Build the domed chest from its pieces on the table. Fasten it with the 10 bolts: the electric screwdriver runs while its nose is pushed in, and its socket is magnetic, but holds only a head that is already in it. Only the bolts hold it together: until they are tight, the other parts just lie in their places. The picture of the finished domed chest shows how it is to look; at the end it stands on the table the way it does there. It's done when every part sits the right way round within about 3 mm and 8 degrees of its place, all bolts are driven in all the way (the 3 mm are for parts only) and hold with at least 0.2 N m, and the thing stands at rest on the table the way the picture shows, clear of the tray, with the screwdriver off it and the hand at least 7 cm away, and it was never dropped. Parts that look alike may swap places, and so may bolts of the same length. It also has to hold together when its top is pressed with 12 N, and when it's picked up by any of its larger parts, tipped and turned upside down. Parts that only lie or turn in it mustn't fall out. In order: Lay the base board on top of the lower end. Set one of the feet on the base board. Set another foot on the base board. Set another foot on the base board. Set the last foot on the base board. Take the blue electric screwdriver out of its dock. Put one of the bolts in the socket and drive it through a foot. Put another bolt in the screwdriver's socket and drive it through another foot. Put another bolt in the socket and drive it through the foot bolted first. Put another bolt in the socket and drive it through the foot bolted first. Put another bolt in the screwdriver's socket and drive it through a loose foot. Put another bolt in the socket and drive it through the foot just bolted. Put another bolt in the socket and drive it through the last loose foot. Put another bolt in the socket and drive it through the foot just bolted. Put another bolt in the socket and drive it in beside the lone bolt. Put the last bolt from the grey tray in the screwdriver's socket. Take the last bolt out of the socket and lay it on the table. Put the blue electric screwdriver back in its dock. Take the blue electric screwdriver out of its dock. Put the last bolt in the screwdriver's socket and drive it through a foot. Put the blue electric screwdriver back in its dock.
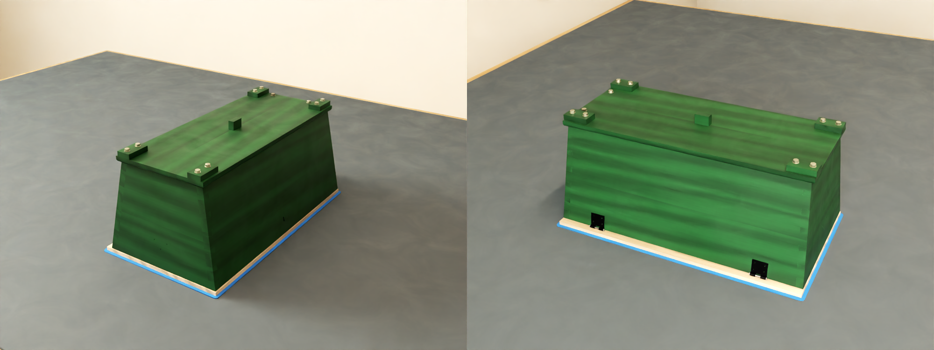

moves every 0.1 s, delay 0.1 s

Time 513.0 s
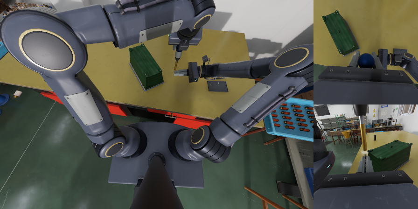C567 R523626357401515504504500600002e595557305 L523587361503587549600499495035e452532296

L499504498
L498504499
R499499499 L498503499
L498502499
L499501499
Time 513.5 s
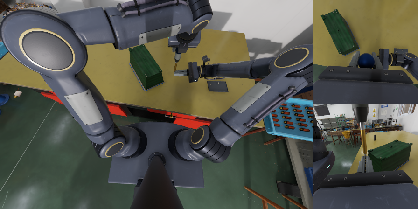C567 R523626357401515504504500600002e595557305 L523590361503587549600499495035e452532296

hold
R499499499 L499500498
hold
L499499498
L500500498
hold
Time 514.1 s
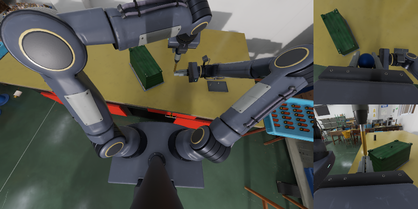C567 R523626357401515504504500600002e595557305 L523590361503587549600499495035e452532296

hold
L499500499
hold
L498500500
L498501499
L499502499
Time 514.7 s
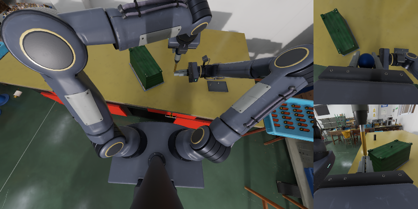C567 R523626357401516504505500600002e595557305 L523591361503587549600499495035e452532296

L499504499
L499505499
L499505499
L499504499
L499504499
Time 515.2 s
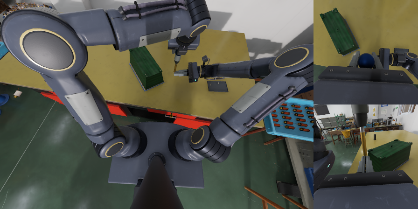C567 R523626357401516505505500600002e595557305 L523592361503587549600499495035e452532296

hold
L499500499
L499498499
L499498499
L499498499
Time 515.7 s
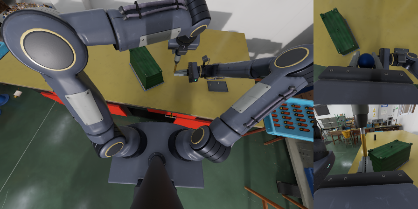C567 R523626357401516504504500600001e595557305 L523592361503587549600499495036e452532296

L499498499
hold
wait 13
L498499498
L498501498
L498502498
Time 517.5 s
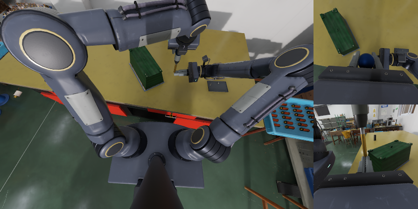C567 R523626357401515504504500600001e595557305 L523592361503587549600499495036e452532296

L499503499
L499503499
L499503499
hold
L499501499
L500499499
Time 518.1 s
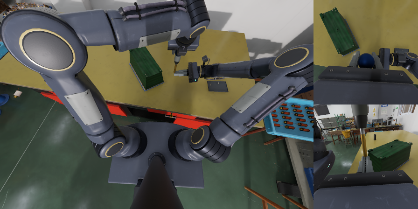C567 R523626357401516504504500600001e595557305 L523593361503587549600499495036e452532296

L500498499
L499498499
L499498499
hold
hold
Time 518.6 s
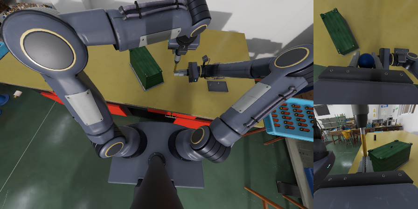C567 R523626357401515504504500600001e595557305 L523592361503587549600499495036e452532296

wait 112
R499499499500500500514
R499499499500500500509
hold
hold
hold
